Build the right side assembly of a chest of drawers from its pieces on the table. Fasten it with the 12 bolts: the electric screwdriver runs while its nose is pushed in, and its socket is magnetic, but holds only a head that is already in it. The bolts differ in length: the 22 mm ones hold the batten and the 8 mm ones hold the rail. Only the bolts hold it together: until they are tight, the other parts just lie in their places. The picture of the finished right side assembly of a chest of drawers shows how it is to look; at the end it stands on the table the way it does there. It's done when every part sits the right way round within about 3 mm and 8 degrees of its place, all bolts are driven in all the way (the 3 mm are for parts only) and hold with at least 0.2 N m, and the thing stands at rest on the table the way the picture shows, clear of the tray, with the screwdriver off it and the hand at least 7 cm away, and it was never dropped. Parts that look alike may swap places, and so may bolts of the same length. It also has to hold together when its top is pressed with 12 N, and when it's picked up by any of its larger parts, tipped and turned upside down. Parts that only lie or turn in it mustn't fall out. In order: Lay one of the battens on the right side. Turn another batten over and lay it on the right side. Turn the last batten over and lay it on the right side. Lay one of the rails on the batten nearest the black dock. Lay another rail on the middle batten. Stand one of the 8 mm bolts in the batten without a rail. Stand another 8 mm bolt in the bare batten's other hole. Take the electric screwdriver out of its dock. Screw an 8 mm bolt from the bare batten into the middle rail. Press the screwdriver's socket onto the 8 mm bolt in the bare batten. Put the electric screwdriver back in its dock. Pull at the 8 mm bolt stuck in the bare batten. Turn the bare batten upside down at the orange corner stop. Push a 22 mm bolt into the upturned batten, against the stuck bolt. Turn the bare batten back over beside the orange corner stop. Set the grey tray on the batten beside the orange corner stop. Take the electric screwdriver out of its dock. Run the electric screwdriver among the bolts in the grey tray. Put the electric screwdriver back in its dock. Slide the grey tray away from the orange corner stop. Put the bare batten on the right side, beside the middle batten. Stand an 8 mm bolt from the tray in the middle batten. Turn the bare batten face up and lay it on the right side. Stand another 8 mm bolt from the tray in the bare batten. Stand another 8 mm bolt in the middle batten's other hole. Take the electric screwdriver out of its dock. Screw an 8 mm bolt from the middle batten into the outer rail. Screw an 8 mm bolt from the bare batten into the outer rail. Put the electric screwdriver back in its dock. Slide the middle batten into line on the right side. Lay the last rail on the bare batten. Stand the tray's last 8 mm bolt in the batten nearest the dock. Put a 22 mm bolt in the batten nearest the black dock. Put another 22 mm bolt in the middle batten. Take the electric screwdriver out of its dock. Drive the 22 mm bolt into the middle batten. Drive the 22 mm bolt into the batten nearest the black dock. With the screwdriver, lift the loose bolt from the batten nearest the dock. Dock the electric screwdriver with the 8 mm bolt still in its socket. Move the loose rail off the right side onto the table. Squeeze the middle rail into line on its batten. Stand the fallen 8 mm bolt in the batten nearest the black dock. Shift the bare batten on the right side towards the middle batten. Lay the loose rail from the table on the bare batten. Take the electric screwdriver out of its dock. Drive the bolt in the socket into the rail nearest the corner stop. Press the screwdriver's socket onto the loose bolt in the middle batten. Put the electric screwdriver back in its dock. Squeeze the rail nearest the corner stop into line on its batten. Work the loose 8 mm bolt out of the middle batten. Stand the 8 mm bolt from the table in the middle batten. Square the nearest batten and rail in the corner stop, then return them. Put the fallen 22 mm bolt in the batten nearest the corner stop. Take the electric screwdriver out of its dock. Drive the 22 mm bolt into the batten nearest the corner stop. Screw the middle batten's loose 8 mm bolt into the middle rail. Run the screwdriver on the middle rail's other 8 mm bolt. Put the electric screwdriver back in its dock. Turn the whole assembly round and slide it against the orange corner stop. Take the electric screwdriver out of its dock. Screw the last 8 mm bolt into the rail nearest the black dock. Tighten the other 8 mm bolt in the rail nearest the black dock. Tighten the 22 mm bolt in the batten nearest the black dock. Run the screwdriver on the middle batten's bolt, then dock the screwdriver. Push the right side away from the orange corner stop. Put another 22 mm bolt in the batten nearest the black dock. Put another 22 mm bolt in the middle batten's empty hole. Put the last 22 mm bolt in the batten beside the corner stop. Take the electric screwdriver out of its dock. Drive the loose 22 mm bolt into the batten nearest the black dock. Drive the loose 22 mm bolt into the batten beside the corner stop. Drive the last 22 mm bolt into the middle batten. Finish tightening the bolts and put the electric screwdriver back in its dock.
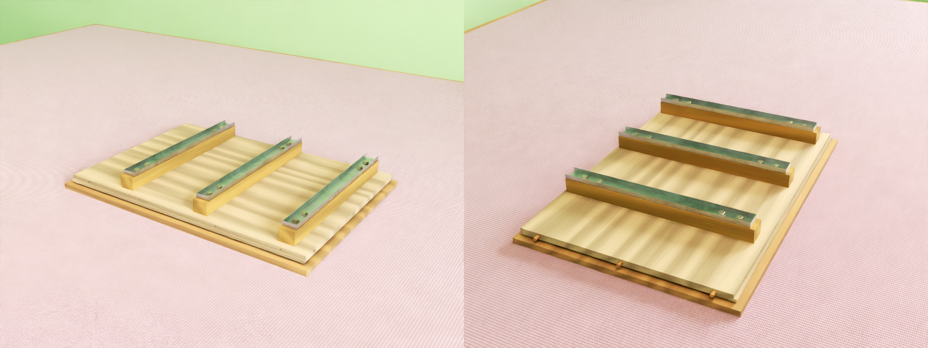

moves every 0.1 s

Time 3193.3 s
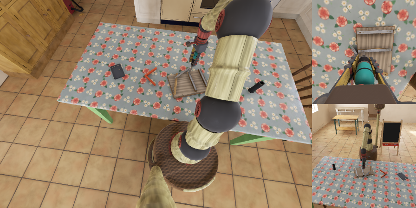C566 R569672410502600499523499403033e552547323

R491498499
R493500499
R493502499
R495504499
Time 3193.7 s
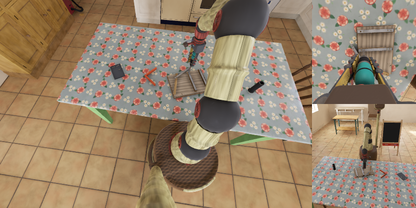C566 R566673411504600500523499403033e550547323

R496505498
R497506498
R497507498
R497507498
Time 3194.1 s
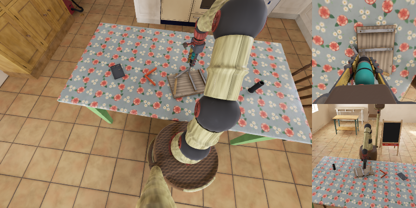C566 R566674411505600500523499403033e550548325

hold
R498507498
R499507498
R499507498
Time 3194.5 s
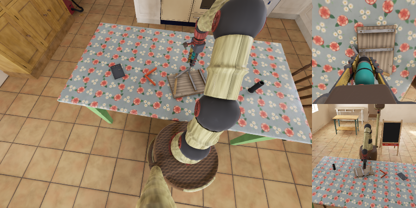C566 R567674412504600500523499403033e550548325

R499506497
hold
R500506496
hold
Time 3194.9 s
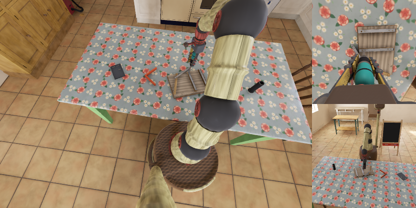C566 R567674412503600500523500403033e551548325

hold
hold
hold
hold
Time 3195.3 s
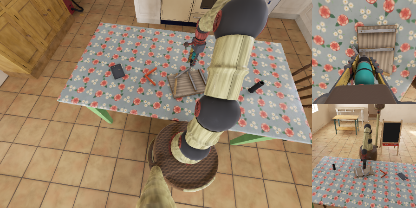C566 R567674412503600500523500403033e551548325

hold
hold
hold
hold
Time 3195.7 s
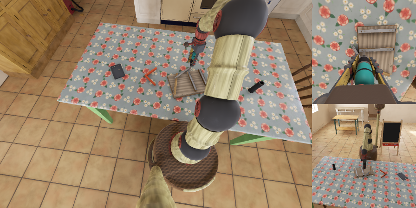C566 R567674412503600500523500403033e551548325

hold
hold
hold
hold
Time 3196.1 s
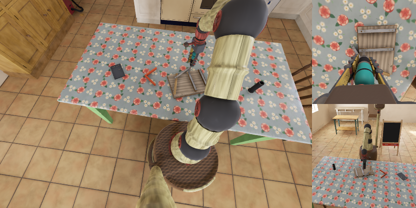C566 R567674412503600500523500403033e551548325

hold
hold
hold
hold
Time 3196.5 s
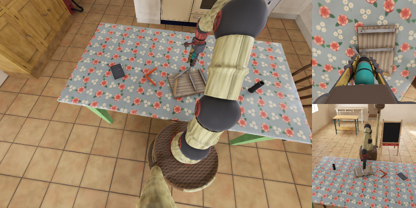C566 R567674412503600500523500403033e551548325

hold
hold
hold
R499505496
